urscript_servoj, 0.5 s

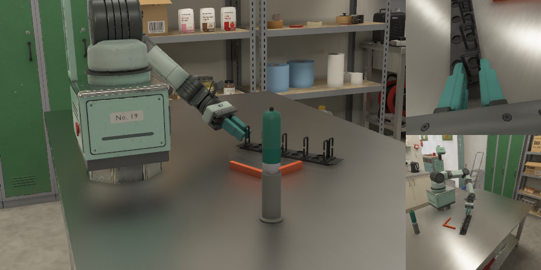R joints -87 87 -45 115 -4 24 -52, 361 68 43, 46 -74 -49, -85 -53 0, 21. Camera -203 -1332 449, 29 92 -26, 95 -31 -3
servoj([-1.5267, 1.5132, -0.7913, 2.0082, -0.0770, 0.4110, -0.9126])
rq_move(199)

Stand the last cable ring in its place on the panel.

servoj([-1.5241, 1.5266, -0.7844, 1.9974, -0.0740, 0.4104, -0.9054])
rq_move(255)
